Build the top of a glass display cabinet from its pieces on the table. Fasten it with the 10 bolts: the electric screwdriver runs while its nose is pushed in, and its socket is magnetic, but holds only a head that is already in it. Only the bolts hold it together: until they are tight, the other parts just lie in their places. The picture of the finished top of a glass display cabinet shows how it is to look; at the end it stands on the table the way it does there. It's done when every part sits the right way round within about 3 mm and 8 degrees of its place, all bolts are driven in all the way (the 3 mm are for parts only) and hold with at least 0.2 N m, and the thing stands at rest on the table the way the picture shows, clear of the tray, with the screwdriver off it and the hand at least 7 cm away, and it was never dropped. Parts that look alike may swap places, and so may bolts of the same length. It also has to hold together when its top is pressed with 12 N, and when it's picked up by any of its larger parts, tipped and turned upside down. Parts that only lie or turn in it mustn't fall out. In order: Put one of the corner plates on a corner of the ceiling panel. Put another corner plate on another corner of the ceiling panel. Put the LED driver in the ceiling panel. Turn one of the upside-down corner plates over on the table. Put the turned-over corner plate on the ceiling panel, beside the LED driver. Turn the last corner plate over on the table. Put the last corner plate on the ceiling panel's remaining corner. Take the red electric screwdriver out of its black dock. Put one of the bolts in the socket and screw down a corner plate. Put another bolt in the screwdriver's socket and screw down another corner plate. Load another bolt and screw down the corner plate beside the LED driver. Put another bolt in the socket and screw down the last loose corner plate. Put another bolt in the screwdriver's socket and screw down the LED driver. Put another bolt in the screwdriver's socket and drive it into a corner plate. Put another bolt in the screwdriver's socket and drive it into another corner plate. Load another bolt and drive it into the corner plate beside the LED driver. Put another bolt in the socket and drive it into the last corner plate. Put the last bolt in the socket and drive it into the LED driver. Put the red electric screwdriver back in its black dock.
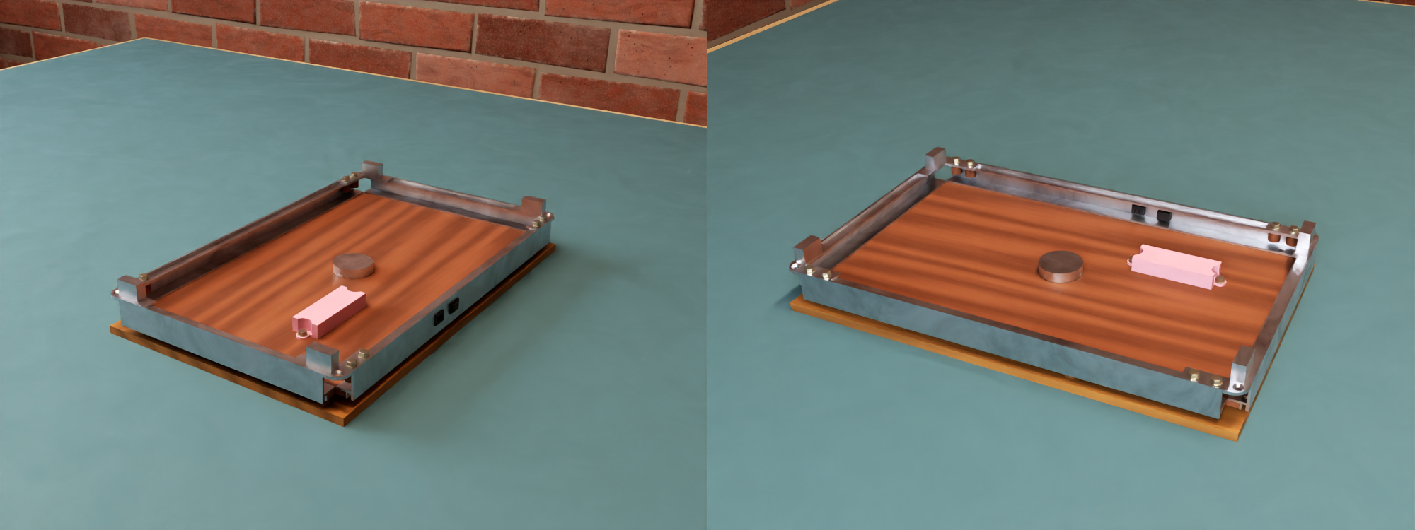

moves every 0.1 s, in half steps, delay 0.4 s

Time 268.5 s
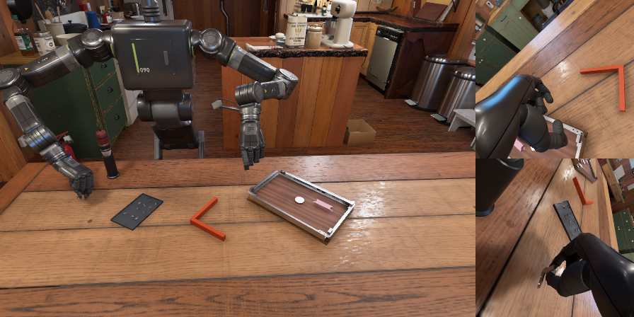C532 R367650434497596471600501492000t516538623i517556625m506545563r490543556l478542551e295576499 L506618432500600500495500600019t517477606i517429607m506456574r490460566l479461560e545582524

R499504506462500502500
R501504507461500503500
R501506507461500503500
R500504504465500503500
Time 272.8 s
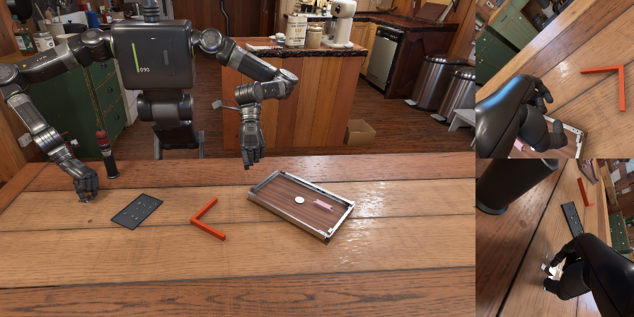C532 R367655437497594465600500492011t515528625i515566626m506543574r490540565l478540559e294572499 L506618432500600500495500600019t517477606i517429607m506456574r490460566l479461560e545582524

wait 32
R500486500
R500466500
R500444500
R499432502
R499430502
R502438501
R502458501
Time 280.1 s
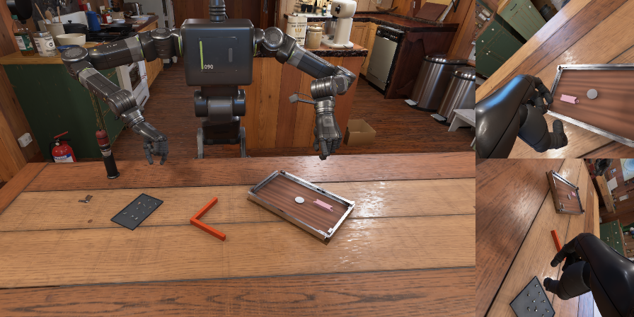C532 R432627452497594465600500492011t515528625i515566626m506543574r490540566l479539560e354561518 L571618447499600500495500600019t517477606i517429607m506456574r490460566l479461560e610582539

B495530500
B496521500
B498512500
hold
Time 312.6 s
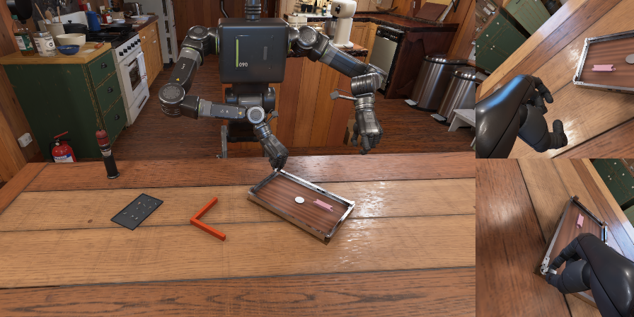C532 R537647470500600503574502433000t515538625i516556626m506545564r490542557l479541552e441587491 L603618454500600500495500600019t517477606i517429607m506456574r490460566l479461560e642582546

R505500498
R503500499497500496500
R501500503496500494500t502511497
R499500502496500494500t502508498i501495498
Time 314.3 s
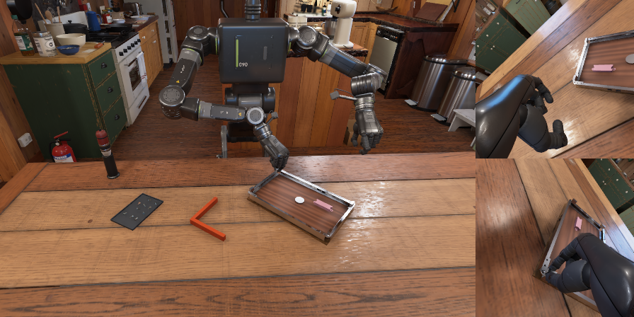C532 R539647470504600499574497433000t516538625i517551625m506545564r490542557l479541552e440593495 L603618454499600500495500600019t517477606i517429607m506456574r490460566l479461560e642582546

hold
hold
hold
hold
hold
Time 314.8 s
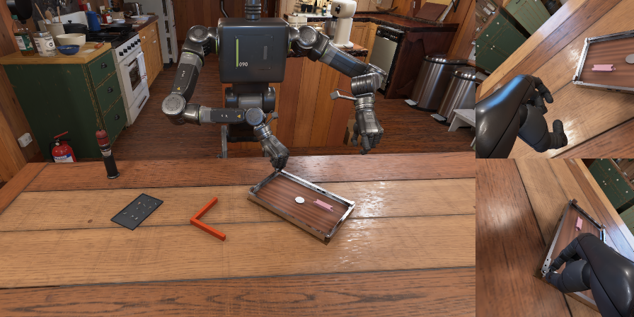C532 R539648470504600500574497433000t516539624i517551625m506545564r490542557l479541552e441599499 L603618455499600500495500600019t517477606i517429607m506456574r490460566l479461560e642582546

Rt500506498i501495498
Rt500502499i500498499
Rt500499500i500501500
Rt500499500i500501500
Rt500498500i500502500
Rt500497500i500502500
Rt499494500i499506500m500500501r500500501l500500501
Rt499488500i499510500m500500502r500499504l500499504
Rt499487500m500497505l500499503
Rt499489500m500498505r500499506l500499505
Rt499499500i499503500m500500503r500499505l500499504
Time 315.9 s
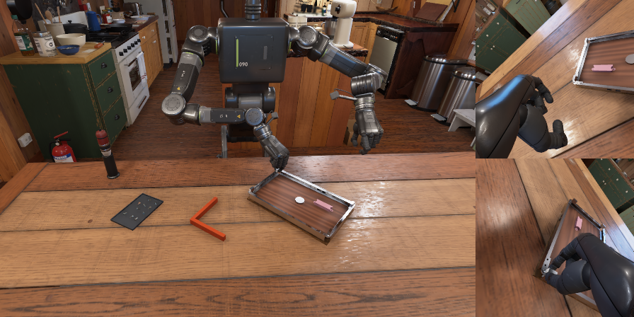C532 R539648470504600500574497433000t516538624i517554625m506545564r490542557l479541552e440599499 L603618454499600500495500600019t517477606i517429607m506456574r490460566l479461560e642582546

Rt500503500m500500502r500499504
R499496502t500505500m500500502
R499478502m500499503r500500501l500500501
R499458502m500500502r500500501
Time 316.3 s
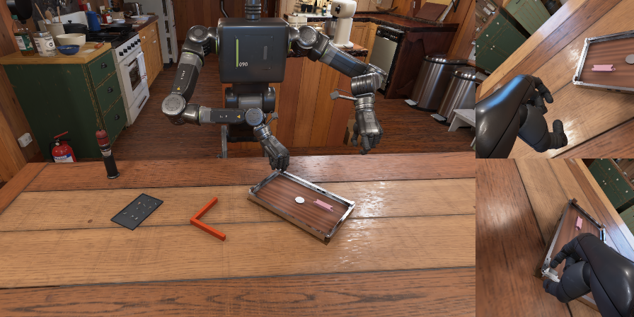C532 R539648470504600500574497433013t515525624i516563625m506543569r490541562l479540557e440599499 L603618454499600500495500600019t517477606i517429607m506456574r490460566l479461560e642582546

R498442499m500500502
R500442500m500501502
R499460502
R499482502
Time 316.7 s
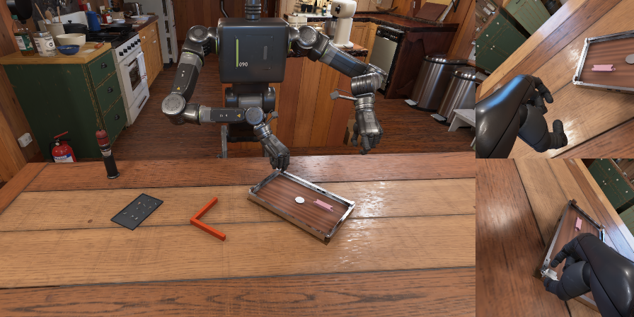C532 R539644470504600500574497433009t515529624i515565625m506542572r490540565l479539559e440598498 L603618454499600500495500600019t517477606i517429607m506456574r490460566l479461560e642582546

hold
hold
hold
hold
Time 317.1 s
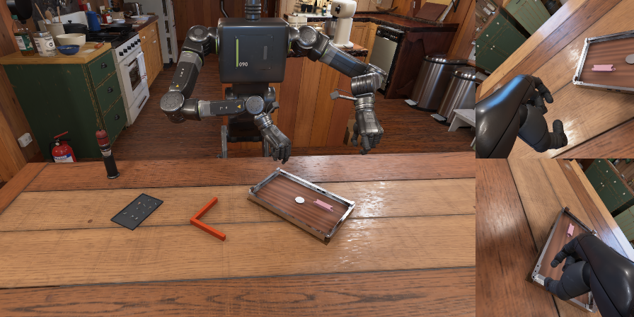C532 R539637470504600500574497433009t515529624i515565625m506543574r490540566l479539560e440596496 L603618454499600500495500600019t517477606i517429607m506456574r490460566l479461560e642582546

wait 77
R497494501
R497476501500502500500
R491456500500506500500
R467452495500510500500
R435462487500516500500e451480501
R410474479500520500500
R399480476500522500500
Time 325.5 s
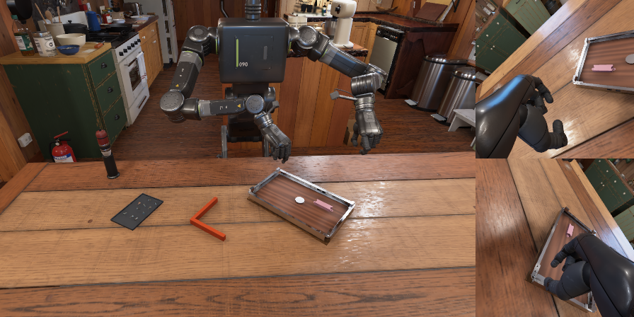C532 R539635470504600500574497433009t515529624i515565625m506543574r490540566l479539560e440595496 L603618454499600500495500600019t517477606i517429607m506456574r490460566l479461560e642582546

R392482475502524501500
R393484478501522503500
R394484480501522503500e424472534
R396486481499522502500
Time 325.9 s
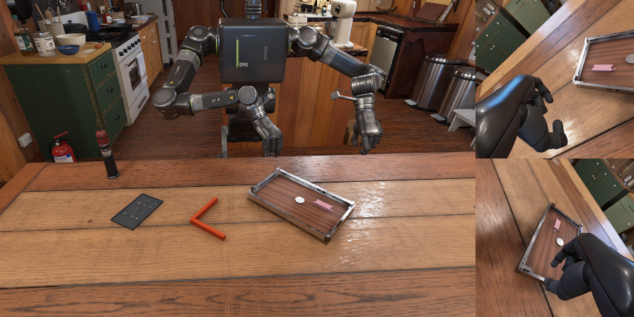C532 R529628467504600499567497426009t515529624i515565625m506543574r490540566l479539560e432592496 L603618454499600500495500600019t517477606i517429607m506456574r490460566l479461560e642582546

R394486480500522500500
R391486479502524501500
R389486478502524501500
R392486479501522503500e438460546
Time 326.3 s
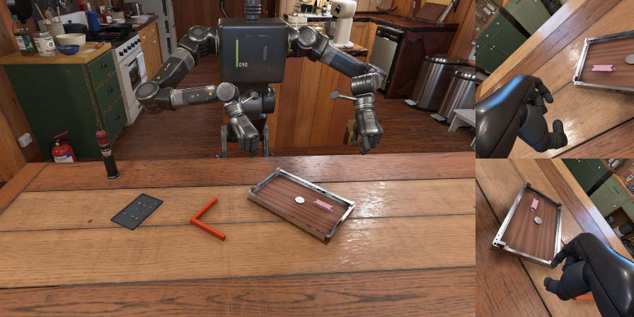C532 R505624462503600499553498415009t515529624i515565625m506543574r490540566l479539560e413586504 L603618454499600500495500600019t517477606i517429607m506456574r490460566l479461560e642582546

R393486478499522502500
R394484476499522502500
R393488478502522501500
R394488480502522501500
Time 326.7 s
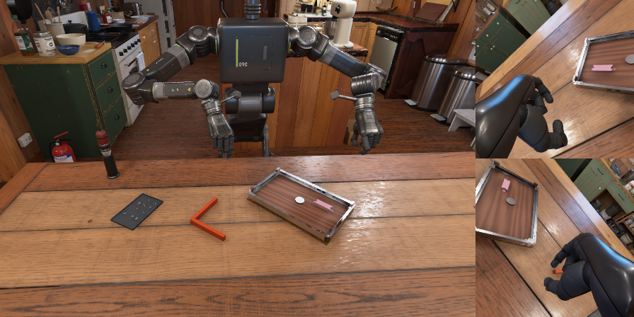C532 R486622458502600499540498409009t515529624i515565625m506543574r490540566l479539560e402582511 L603618454499600500495500600019t517477606i517429607m506456574r490460566l479461560e642582546

R399486480500522500500
R403484480499522502500
R413486483499520502500
R423488485502516501500
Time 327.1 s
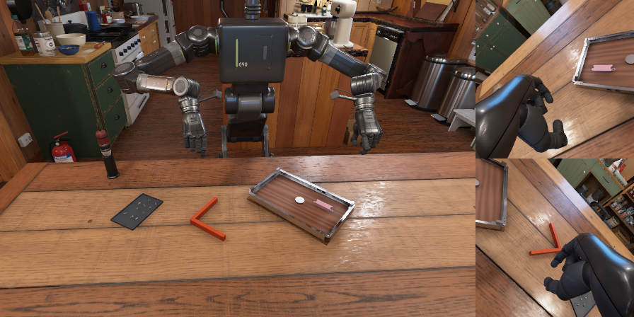C532 R465620454501600499526499404009t515529624i515565625m506543574r490540566l479539560e392574521 L603618454499600500495500600019t517477606i517429607m506456574r490460566l479461560e642582546

R440490487502514501500
R452490488500510500500
R472494493499506502500
hold
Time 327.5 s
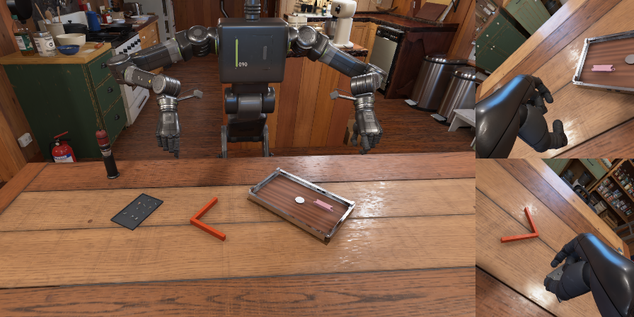C532 R446617450501600499512499401009t515529624i515565625m506543574r490540566l479539560e386568529 L603618454500600500495500600019t517477606i517429607m506456574r490460566l479461560e642582546

hold
hold
hold
hold
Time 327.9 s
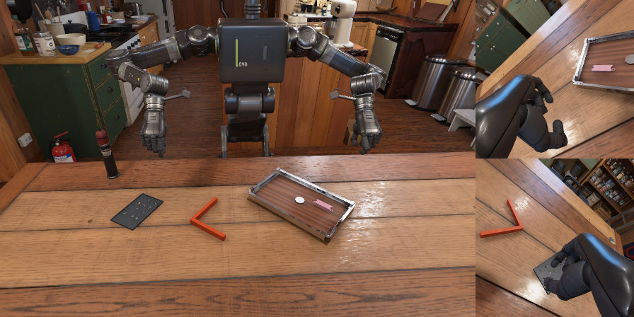C532 R436616447501600500505500400009t515529624i515565625m506543574r490540566l479539560e384565532 L603618454500600500495500600019t517477606i517429607m506456574r490460566l479461560e642582546

B500497500
B500493500
B500487500
B500482500
B499476500
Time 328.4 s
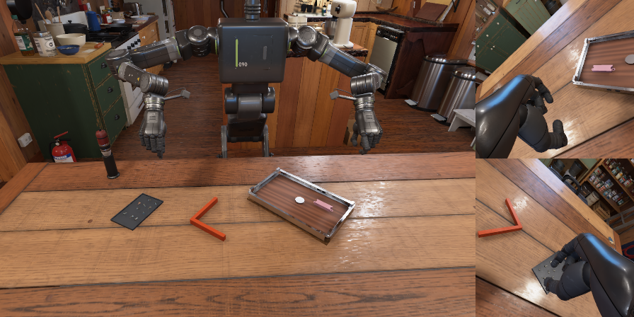C532 R436616447500600499504499400009t515529624i515565625m506543574r490540566l479539560e384565532 L603618454500600500495500600019t517477606i517429607m506456574r490460566l479461560e642582546

B499471500
B499466500
B500462500
B499457500
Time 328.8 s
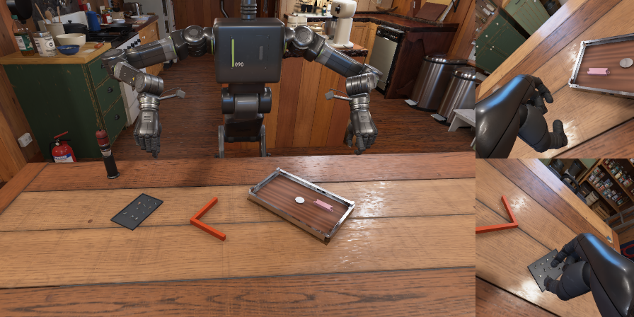C532 R430615447500600499505499400009t515529624i515565625m506543574r490540566l479539560e379565532 L598618454499600500495500600019t517477606i517429607m506456574r490460566l479461560e638582546

B499452500
B499448500
B499445500
B499441500
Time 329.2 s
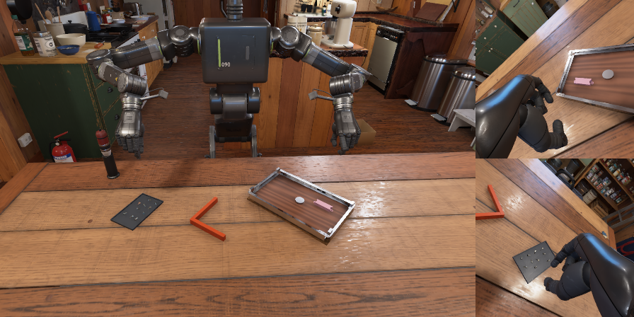C532 R413615446500600499504499400009t515529624i515565625m506543574r490540566l479539560e361565531 L581618454499600500495500600019t517477606i517429607m506456574r490460566l479461560e619582545

B499438500
B499436500
B499433500
B499430501
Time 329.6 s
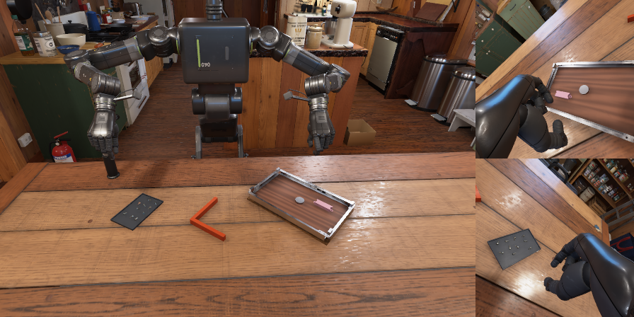C532 R394615446500600499504500400009t515529624i515565625m506543574r490540566l479539560e344565531 L561618453499600500495500600019t517477606i517429607m506456574r490460566l479461560e603582545

B499430501
B499428500
B498427500
B498427500
